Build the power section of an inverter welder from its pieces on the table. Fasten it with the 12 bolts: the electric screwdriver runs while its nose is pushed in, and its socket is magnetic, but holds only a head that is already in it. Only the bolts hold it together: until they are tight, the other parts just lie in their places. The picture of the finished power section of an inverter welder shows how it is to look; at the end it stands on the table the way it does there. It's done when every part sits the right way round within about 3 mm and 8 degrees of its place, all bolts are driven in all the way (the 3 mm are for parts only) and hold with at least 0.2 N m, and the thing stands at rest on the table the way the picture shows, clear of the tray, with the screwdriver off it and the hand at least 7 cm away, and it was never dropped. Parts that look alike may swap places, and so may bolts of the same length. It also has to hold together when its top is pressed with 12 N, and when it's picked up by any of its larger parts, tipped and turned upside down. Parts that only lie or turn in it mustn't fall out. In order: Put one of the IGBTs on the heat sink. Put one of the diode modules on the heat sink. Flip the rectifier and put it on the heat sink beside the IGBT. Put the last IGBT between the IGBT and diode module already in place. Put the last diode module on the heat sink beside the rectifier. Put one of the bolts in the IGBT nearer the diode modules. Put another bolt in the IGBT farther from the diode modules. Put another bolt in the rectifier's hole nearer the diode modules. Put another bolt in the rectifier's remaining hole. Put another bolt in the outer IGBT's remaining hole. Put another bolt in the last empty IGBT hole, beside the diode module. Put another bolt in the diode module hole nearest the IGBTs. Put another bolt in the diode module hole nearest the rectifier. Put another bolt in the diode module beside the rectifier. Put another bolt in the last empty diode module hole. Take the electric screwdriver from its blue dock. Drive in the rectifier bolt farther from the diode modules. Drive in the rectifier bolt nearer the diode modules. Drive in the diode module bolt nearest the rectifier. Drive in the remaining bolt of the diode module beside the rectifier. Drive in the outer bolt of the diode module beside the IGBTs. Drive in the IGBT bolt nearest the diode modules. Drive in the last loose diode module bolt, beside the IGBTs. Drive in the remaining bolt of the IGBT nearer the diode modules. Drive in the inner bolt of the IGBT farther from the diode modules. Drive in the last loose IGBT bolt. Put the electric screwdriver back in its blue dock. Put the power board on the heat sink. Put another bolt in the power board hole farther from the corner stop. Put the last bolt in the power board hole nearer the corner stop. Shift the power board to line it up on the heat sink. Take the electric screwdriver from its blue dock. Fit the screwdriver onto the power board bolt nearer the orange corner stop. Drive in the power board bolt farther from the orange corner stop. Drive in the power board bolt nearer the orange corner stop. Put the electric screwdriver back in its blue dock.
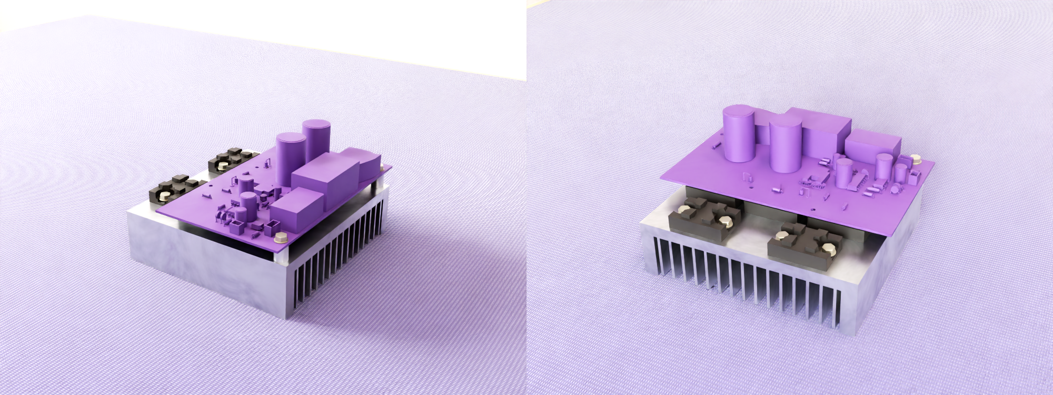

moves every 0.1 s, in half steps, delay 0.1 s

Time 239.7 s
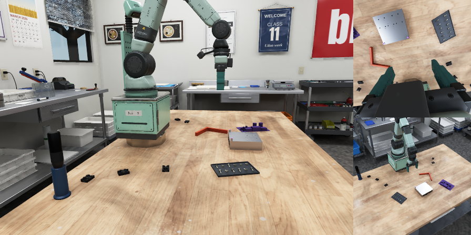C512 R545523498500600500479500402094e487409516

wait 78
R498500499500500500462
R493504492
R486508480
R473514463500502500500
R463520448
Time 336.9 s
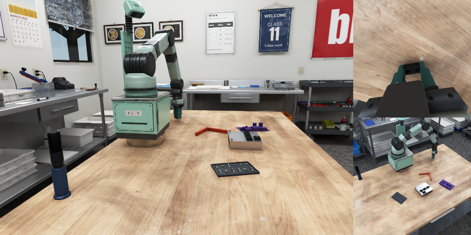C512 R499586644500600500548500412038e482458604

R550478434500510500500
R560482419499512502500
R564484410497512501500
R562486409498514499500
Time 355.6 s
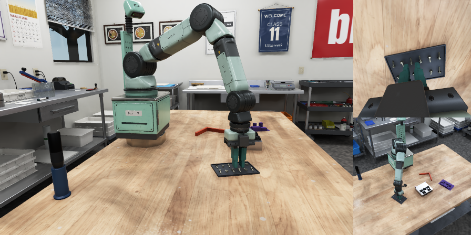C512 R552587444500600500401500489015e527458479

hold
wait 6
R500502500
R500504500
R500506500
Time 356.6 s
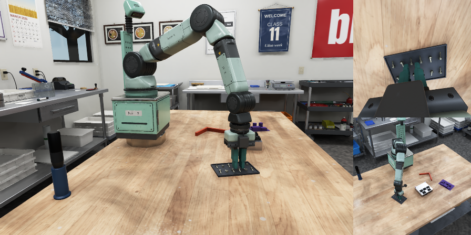C512 R552588445500600500401500489015e528459479

R500506500
R500506500
R500506500
hold
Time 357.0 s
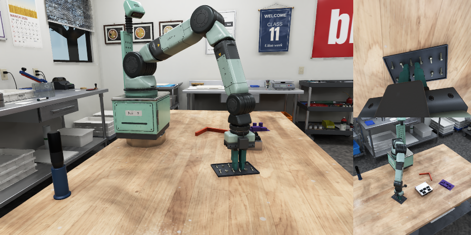C512 R552589445500600500401500489015e528460478

R500504500
R500506500
R500506500
R500500500
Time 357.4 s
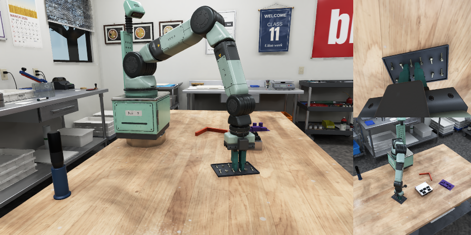C512 R552590445500600500401500489015e528460478

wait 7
R500498500
R500496500500502500485
hold
R500498500
hold
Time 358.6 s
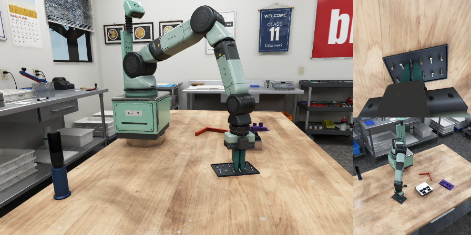C512 R552589445500600500401500490009e528460478

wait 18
R500498500
R500494500
R501488498
R501482498
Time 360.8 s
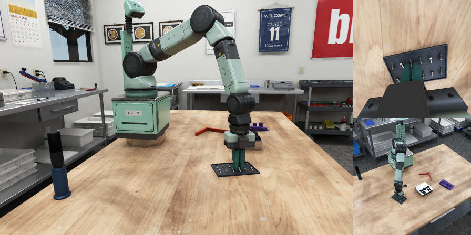C512 R552588445500600500401500490008e528460478

R503476506503500499500
R505470519507502500500
R513468538515506502500
R523468557522510501500
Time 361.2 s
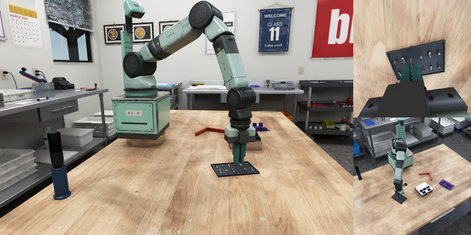C512 R553583447500600503400500491008e527456479

R530470575530514501500
R536468590537518500500
R542470603541520501500
R545472607542520499500
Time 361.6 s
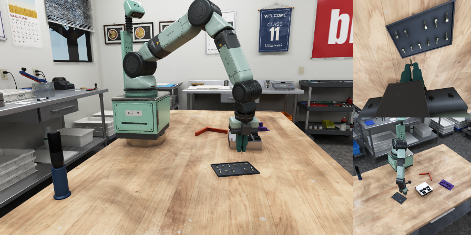C512 R559577463501597525400500501008e526453481

R546474605541518496500
R544476604542520495500
R546480605541520494500
R546480605542520492500
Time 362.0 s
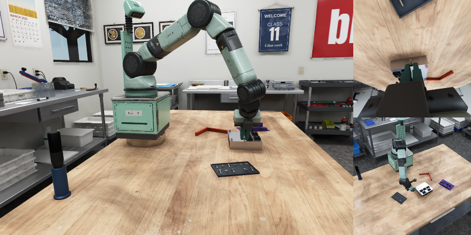C512 R567572482507588548401500513008e525453480

R545484602540520491500
R544490592538518490500
R539500580533516491500
R529506561526512492500
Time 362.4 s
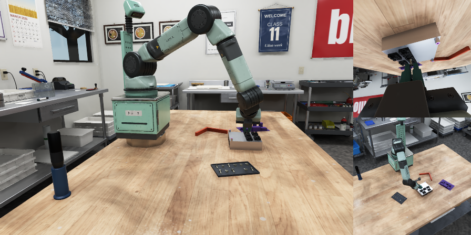C512 R577569505520569570404500527008e525457476

R518510541516510493500
R510512519
R503510506503502499500
hold
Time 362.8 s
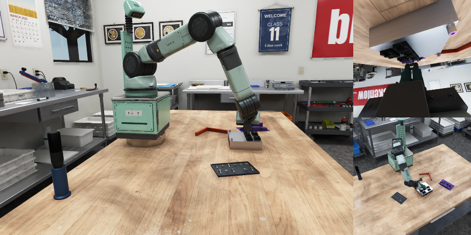C512 R580571512526561575406500533008e525463472

R500502500
hold
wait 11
R501506498
R501514498
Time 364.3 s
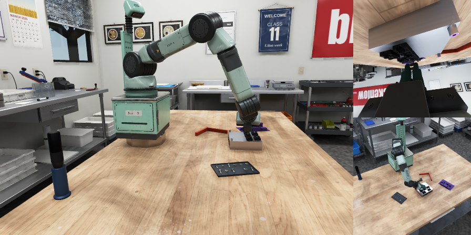C512 R580571512526560575406500533008e526464472

R501514498
R500510500
R500508500
R500506500
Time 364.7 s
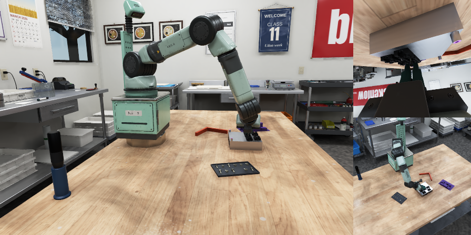C512 R580573512526560575406500533008e526466472

R502504501
R501502503
R501502503
R501502503501500498500
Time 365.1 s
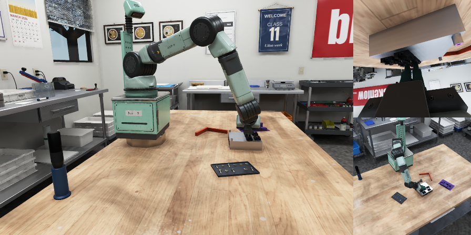C512 R581574512526560575406500533008e527467471

R499500502504500498500
R498500499509500496500
R499498497517500494500
R499498495523500492500
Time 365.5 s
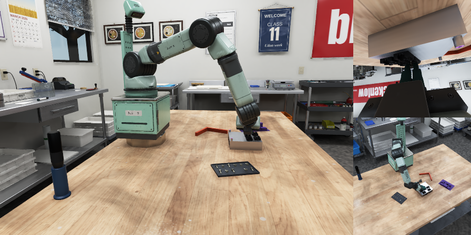C512 R581574512527557578406501533008e526469470

R499498495527500490500
R497498494527500490500
R499500495522500494500
R499502497514500496500
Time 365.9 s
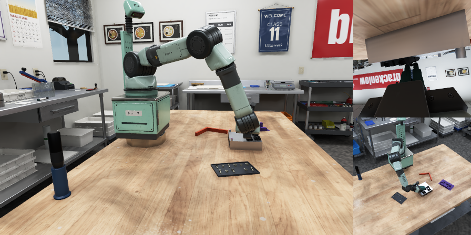C512 R580574511530540587406501533008e523478463

R498502499
hold
R500500500500500500500
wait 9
R500500500500500500515
R500500500500500500504
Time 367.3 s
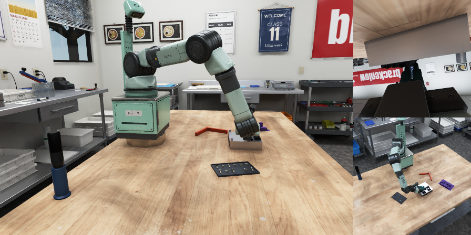C512 R580574511531536588406500533008e523482462

R500498500
R500494500
R501488498
R499480497
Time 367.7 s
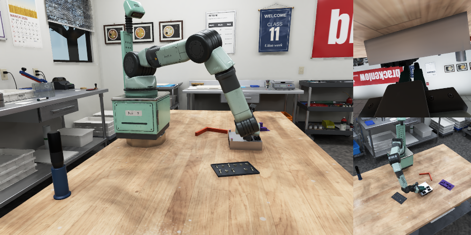C512 R580574511531536588406500533012e523481462

R495476493497498501500
R488474481491496504500
R478478462481492505500
R469488438470488508500
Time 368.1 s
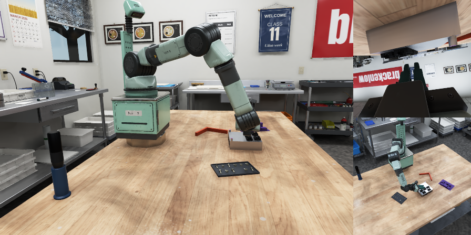C512 R578569508529540587405500531012e522476462

R460502417462482510500
R455512402455480513500
R451516393452478511500
R448516389448478509500
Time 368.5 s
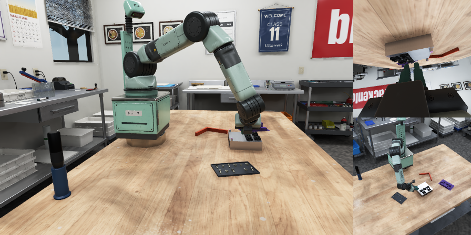C512 R570569490515564575402500520012e521464466

R449516388448478507500
R451518389449478505500
R451522389447478504500
R451524393448478502500
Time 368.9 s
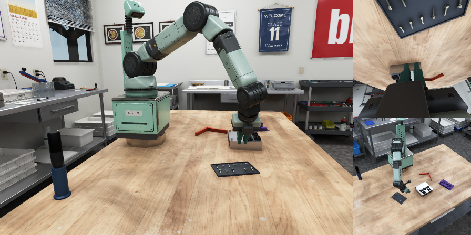C512 R560573467503587549400501504012e521457471

R452526391449478500500
R455528391450480499500
R460528401455482497500
R468526424465486496500
